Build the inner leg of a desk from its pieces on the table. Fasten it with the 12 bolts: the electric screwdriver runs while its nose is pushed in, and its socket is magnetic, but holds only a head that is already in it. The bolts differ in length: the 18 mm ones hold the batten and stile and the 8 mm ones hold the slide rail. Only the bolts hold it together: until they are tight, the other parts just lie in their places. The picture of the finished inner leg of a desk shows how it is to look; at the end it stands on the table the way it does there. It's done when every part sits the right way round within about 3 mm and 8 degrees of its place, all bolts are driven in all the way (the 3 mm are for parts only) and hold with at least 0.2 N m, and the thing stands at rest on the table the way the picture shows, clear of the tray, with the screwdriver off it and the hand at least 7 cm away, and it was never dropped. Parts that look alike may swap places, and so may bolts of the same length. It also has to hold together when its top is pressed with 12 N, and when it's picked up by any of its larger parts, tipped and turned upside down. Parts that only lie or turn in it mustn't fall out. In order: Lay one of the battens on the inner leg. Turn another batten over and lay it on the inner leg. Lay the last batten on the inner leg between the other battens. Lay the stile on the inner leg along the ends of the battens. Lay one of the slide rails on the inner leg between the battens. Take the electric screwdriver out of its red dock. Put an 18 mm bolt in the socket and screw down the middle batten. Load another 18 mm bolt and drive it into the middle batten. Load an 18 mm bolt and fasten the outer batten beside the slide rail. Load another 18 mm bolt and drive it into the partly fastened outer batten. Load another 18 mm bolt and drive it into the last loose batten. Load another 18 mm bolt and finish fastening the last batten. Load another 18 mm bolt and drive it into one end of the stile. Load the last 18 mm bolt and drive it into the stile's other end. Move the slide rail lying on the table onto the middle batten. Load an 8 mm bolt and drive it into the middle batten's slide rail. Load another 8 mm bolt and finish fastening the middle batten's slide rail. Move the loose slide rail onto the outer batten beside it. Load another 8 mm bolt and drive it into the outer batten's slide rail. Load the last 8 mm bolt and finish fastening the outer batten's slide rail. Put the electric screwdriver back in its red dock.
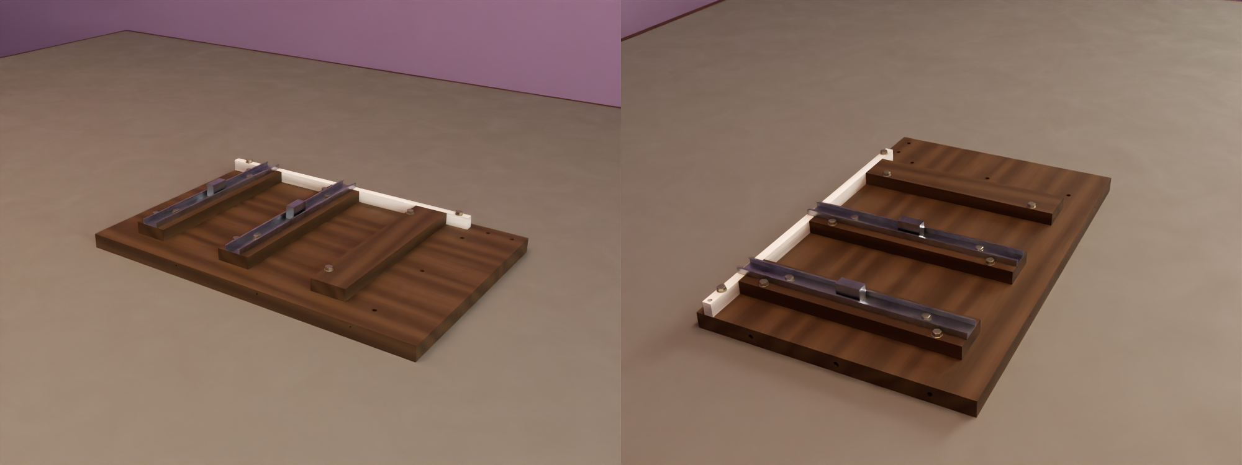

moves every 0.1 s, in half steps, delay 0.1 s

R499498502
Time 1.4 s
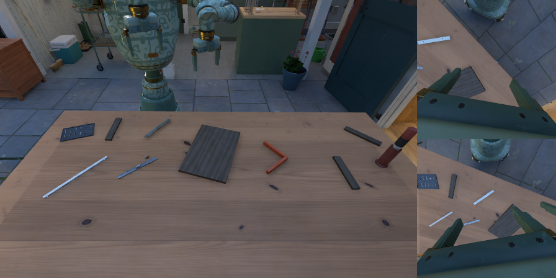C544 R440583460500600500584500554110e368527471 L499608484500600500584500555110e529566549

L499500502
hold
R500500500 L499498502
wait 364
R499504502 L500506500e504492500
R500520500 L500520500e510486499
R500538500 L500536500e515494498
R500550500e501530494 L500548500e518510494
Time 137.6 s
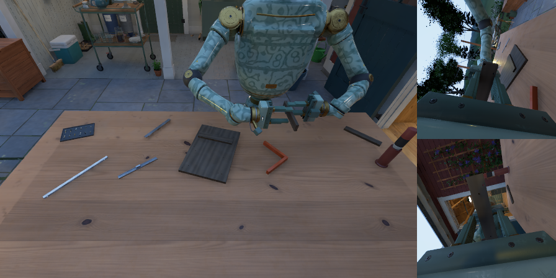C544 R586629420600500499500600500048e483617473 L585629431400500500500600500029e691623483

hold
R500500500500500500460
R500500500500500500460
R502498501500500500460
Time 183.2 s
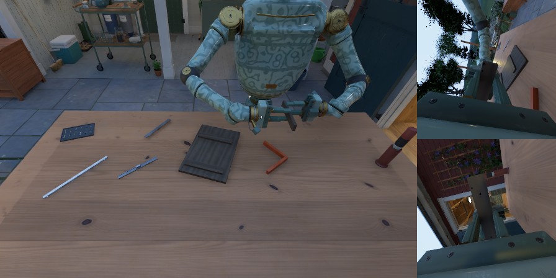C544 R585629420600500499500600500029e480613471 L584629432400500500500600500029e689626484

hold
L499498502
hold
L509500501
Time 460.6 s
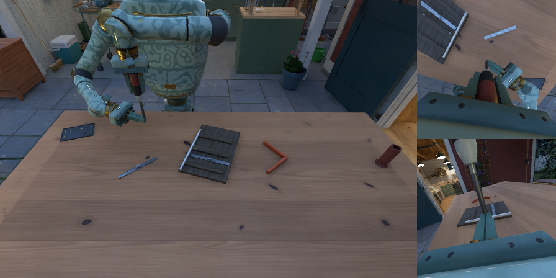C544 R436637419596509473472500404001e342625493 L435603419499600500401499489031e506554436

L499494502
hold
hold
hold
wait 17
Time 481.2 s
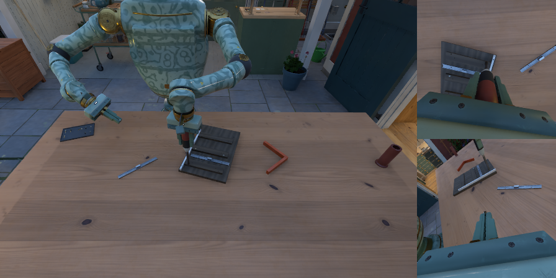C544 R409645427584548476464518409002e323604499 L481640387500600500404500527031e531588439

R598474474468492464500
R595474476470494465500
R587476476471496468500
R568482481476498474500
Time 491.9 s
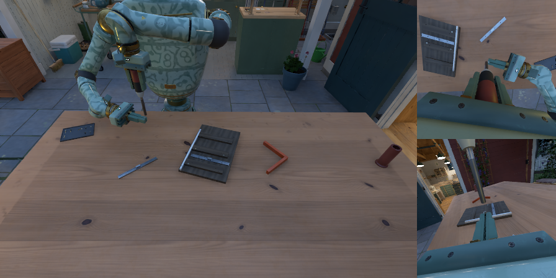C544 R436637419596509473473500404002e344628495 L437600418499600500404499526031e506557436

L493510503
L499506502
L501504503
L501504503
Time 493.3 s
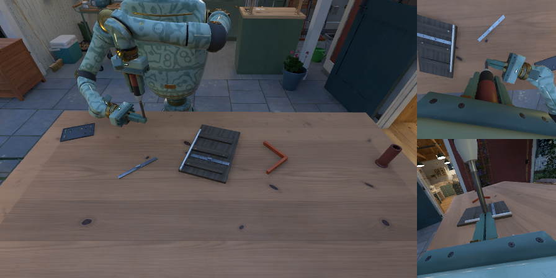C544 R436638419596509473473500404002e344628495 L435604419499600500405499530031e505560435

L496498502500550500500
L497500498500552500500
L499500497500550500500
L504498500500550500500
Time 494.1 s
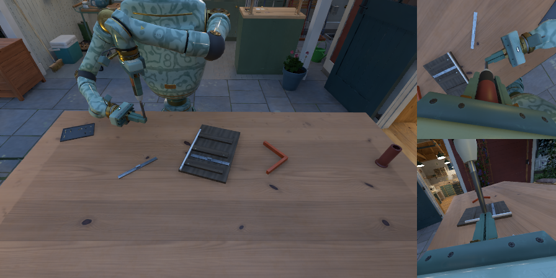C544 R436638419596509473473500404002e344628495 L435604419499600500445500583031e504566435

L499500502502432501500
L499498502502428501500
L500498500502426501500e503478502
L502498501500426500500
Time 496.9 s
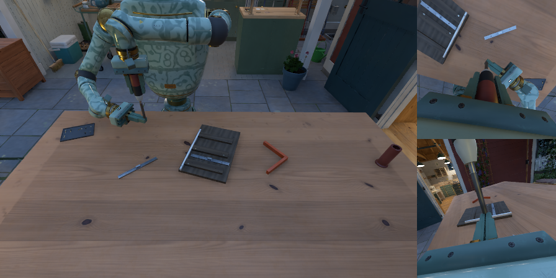C544 R436637419596509473473500404002e344627495 L436604419499600500401499489031e506555436

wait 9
R501500503500500500522
hold
hold
R500498500
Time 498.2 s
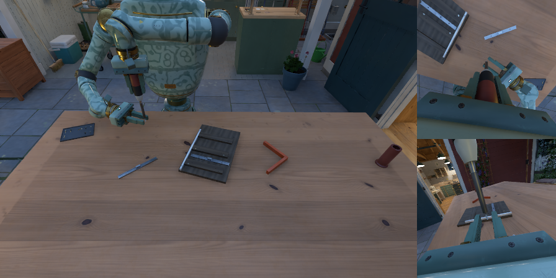C544 R436638419596509473473500404024e344628495 L436604419500600500401499489031e506555436

hold
R489498503 L511496497500502500500
R471498508 L528494493
R448504515499500506500 L548498483500504500500
R424510521495498516503 L566506473500506500500
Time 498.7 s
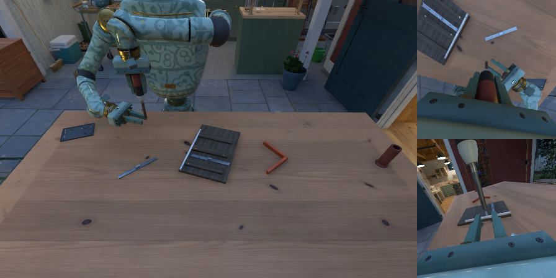C544 R432638420596510473472500404024e341625498 L439603418499600499401499490031e511555436

R407518525494496529500 L578516466500510500500
R402528526492494544493 L583524460501512498500
R402532526489492552500 L583530457501512498500
R397536526490488555500 L581532456500512500500
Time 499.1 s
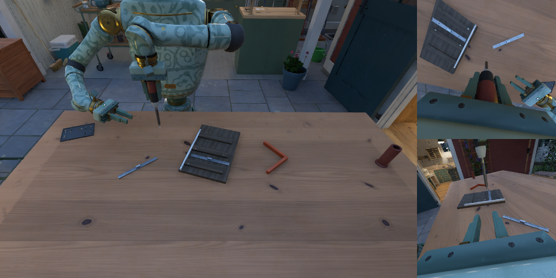C544 R412642426591532474477488403020e326609503 L456608410500600500400500497031e525562436

R395536525491486556500 L580532458500512500500
R397536526493484557497 L578530457500512500500
R398536529493482557500 L578530457500512500500
R395532529494480555500 L581530456498512499500
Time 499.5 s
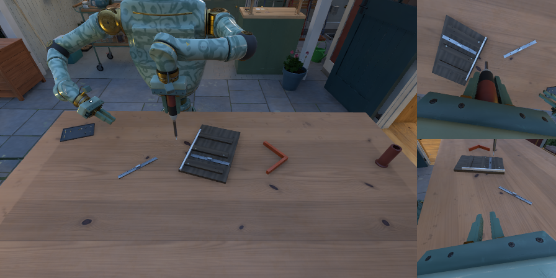C544 R389650431573565480494476403017e317591505 L473615400499600500400499507031e536570438

R394530531499480556500 L584528455498512499500
R392528530500478557496 L587526455500512500500
R392528527501476555500 L587528455500512500500
R391530529504474554500 L584532455498512499500
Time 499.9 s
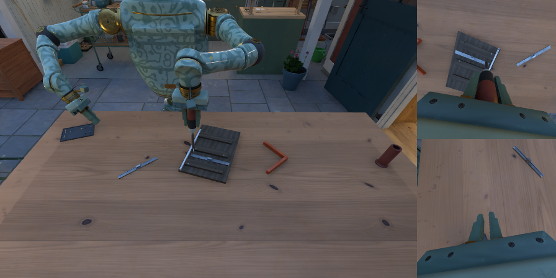C544 R367657438544589488520477405013e314580506 L492622389499600501401499516031e543576441

R392528530505474553500 L579532459498512499500
R396524528506476551500 L572528462500512500500
R415518523507480542500 L557522469498510499500
R441512515507486530503 L540514477498506499500
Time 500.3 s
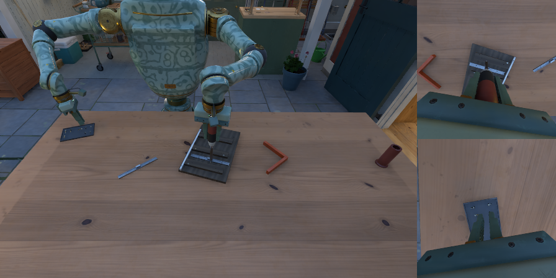C544 R345662444511599497542493410013e314577506 L508629380499600501403499525031e545581443

R466506510506492518500 L522504488
R486502503503496507495
L500498500
hold
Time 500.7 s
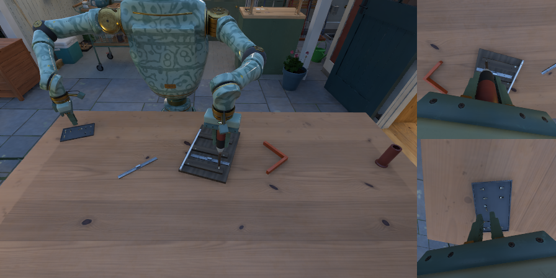C544 R338663445501600501548500412011e314578506 L512631378500600500404500527031e544581443

hold
hold
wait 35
L500500500
L498504499
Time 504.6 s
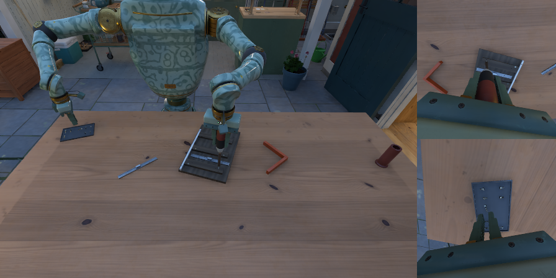C544 R339663445500600501548500412011e314578506 L512631378500600500404500527031e544581443

L498508499
L498510499
L500510500
L500506500
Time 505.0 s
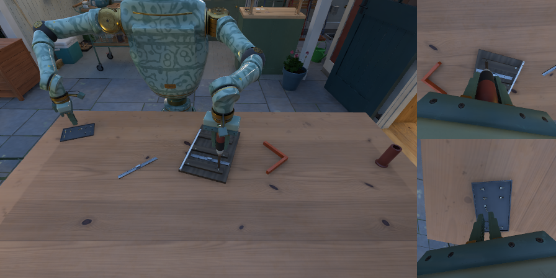C544 R339663445500600501548500412011e314578506 L512634377500600500404500527031e543583443

L500502500
L499500502
L499500502
L501502503
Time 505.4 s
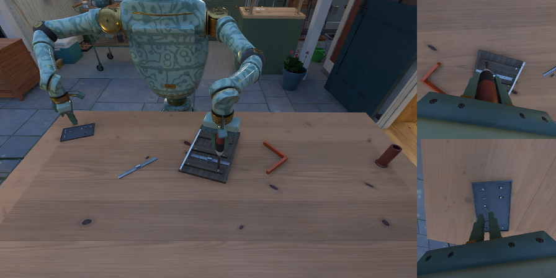C544 R339663445500600501548500412011e314578506 L512635377500600500404500527031e543583443

L501504503
hold
L499500502
hold
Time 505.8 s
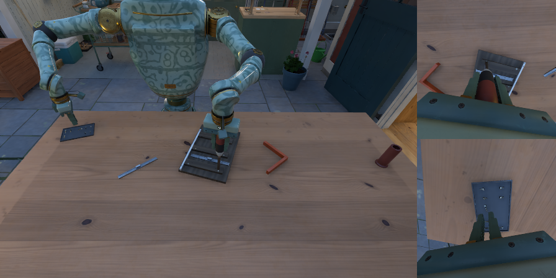C544 R339663445500600501548500412011e314578506 L512635377500600500404500527031e543584443

hold
hold
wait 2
L502500501
L502504501
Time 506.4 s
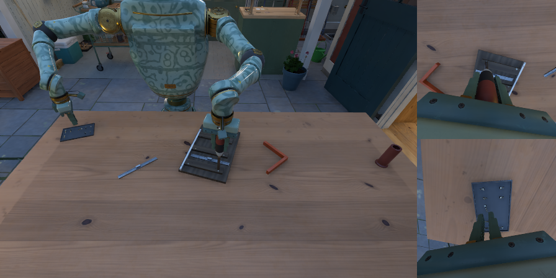C544 R339663445500600501548500412011e314578506 L512636377500600500404500527031e543584443

L500506500
L499506502
L499504502
L499504502
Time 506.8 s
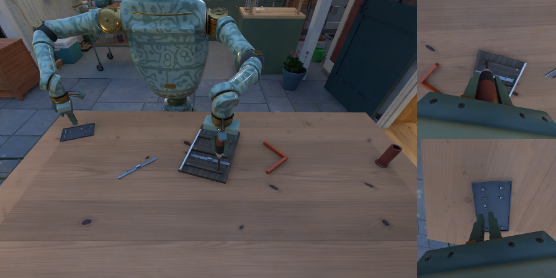C544 R339663445500600501548500412011e314578506 L512637377500600500404500527031e543585443

hold
L501504503
L501504503
hold
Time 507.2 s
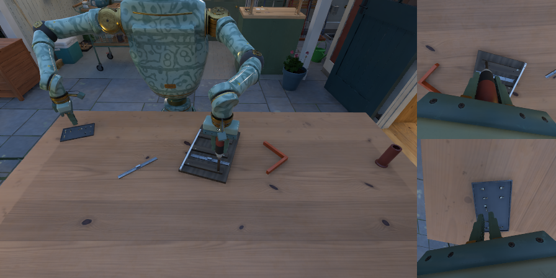C544 R339663445500600501548500412011e314578506 L512637377500600499404500527031e543585443

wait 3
L499508502
L499510502
hold
L502508501
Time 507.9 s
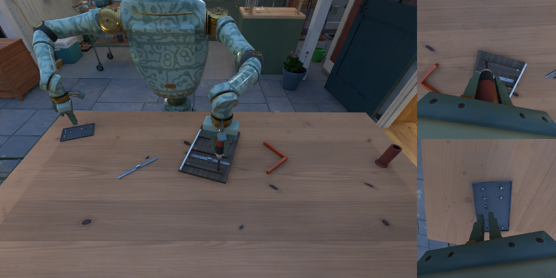C544 R339663445501600501548500412011e314578506 L512638377500600499404500527031e543585443

hold
hold
hold
hold
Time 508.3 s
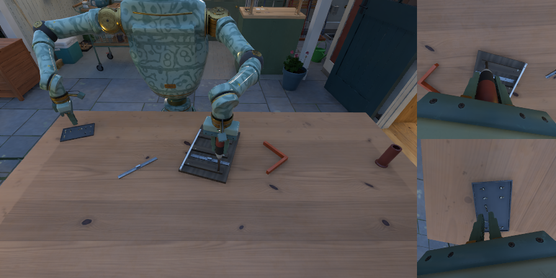C544 R338663445501600501548500412011e314578506 L512638377500600500404500527031e543585443

L501508503e501514503
L501510503
hold
hold
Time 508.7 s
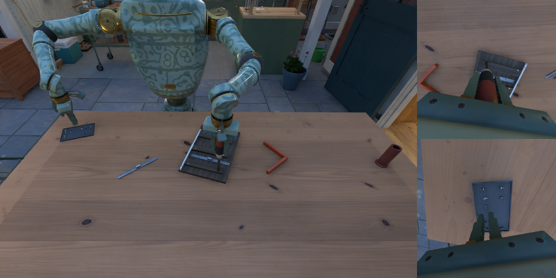C544 R339663445501600501548500412011e314578506 L512638377500600499404500527031e543587443

hold
L499510502
hold
L501510503
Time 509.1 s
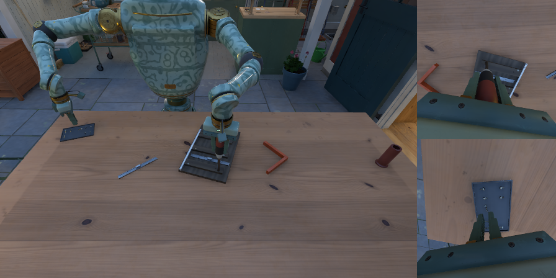C544 R338663445500600501548500412011e314578506 L512639377500600500404500527031e542587443

L501510503
hold
hold
L502510501
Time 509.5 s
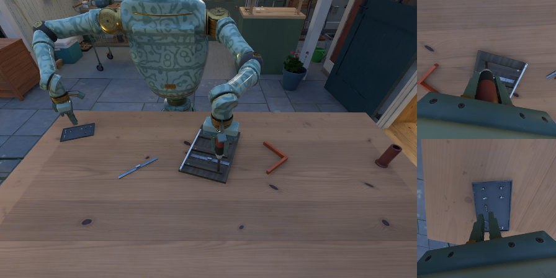C544 R338663445501600501548500412011e314578506 L512639377500600499404500527031e543587443

R500504500499500502503
R500518500 L501510503
R500530500500498500500
R499540497500498500495 L499512502
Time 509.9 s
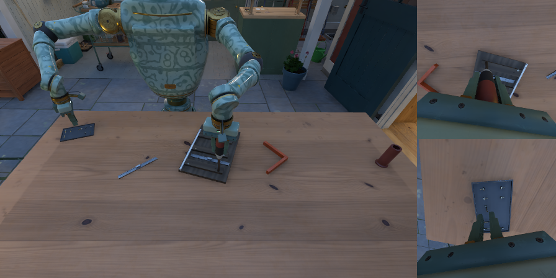C544 R338666445500600500548500412014e314580506 L512639377500600499404500527031e543587443

R499538497
R501528498
R503516499
R503508499
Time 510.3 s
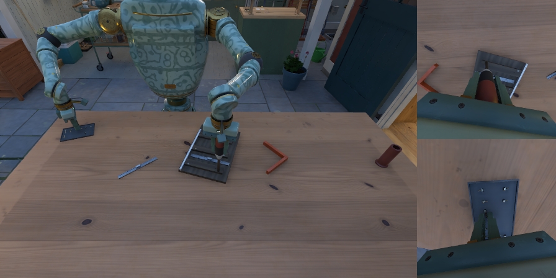C544 R338673445500600500548500412007e315585505 L512639377500600500404500527031e542587443

hold
R500500500
hold
hold
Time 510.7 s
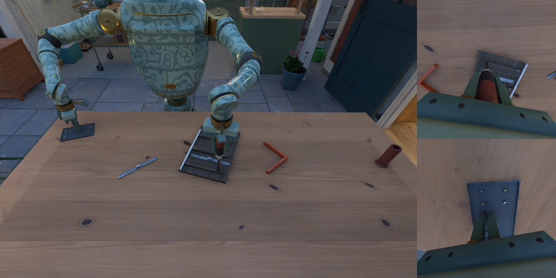C544 R338674445500600500548500412007e316585505 L512639377500600500404500527031e542587443

L501510503
hold
R500500500498500499493 L502512501
hold
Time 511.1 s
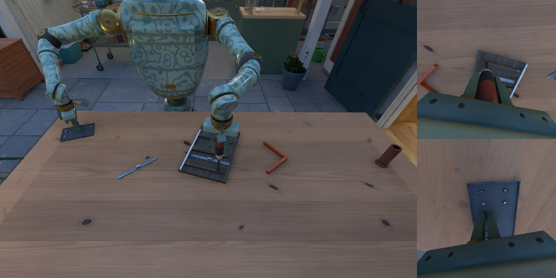C544 R338674445500600500548500412007e315585505 L512639377500600499404500527031e542587443

hold
R501500498
hold
hold
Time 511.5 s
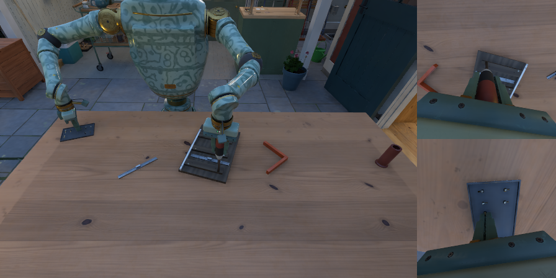C544 R338674445500600500548499412002e315585505 L512640377500600500404500527031e542587443

hold
hold
hold
L501510503
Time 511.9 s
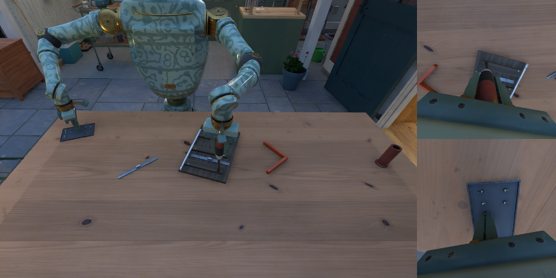C544 R338674445500600500548499412002e315585505 L512640377500600500404500527031e542587443

hold
L501512503
hold
hold
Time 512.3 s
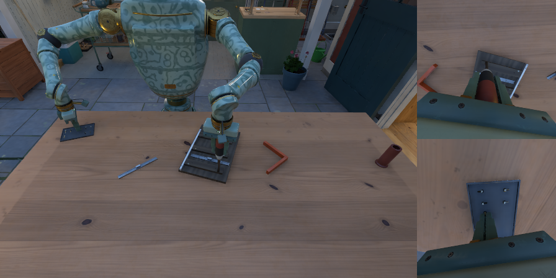C544 R338674445500600500548499412002e315585505 L512640377500600499403500526031e542587443

L501512503502502501500
hold
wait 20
R500496500
R500484500
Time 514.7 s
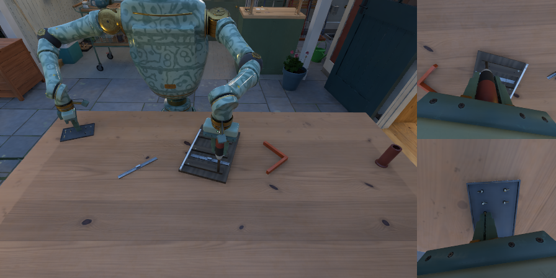C544 R338674445500600500548499412002e315585505 L512640377500600499404500527031e542587443

R503468499
R511448497500502496500
R526440492500506488500
R554450484496512476500
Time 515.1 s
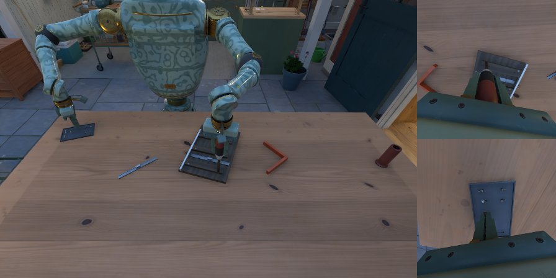C544 R340665445502600499547498412002e314579506 L512640377500600499404500527031e542587443

R579464478494516468500
R592472477494520461500
R596476474495522459500
R598478474496520457500
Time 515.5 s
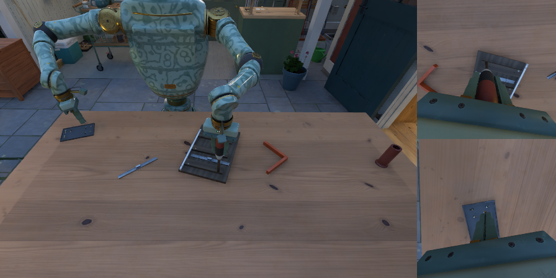C544 R357658440526596493533485407002e314580505 L512640377500600499404500527031e542587443

R599478472497520456500
R601476473498520454500
R604474472499520452500
R604474472501520453500
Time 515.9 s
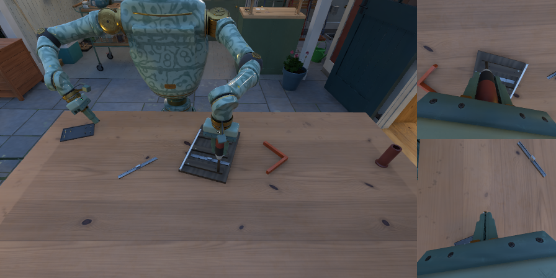C544 R378653434553583486513475404002e316588503 L512640377500600499404500527031e542587443

R600474475502518454500
R597476475504516455500
R595478476505514454500
R593478475505512454500
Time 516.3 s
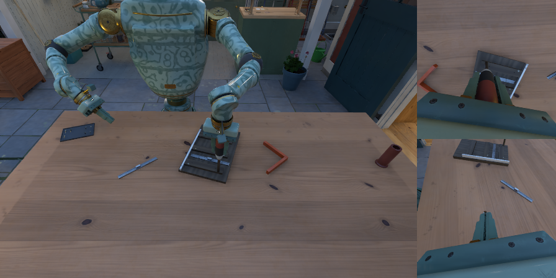C544 R399647429576562479492477403002e322602501 L512640377500600499404500527031e542587443

R594476478507512455500
R594474478508512456500
R593472479509510454500
R594474478508508453500
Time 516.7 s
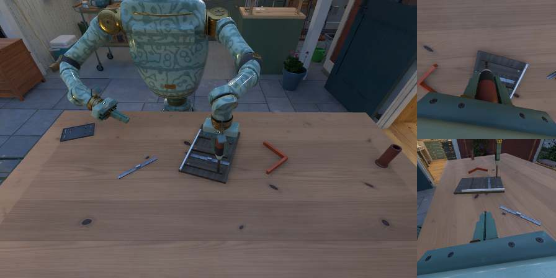C544 R419642424590535475478487403002e333618499 L512640377500600499404500527031e542587443

R586478478507506458500
R561484481506504471500
R535490489503502483500
R515496495 L499510502
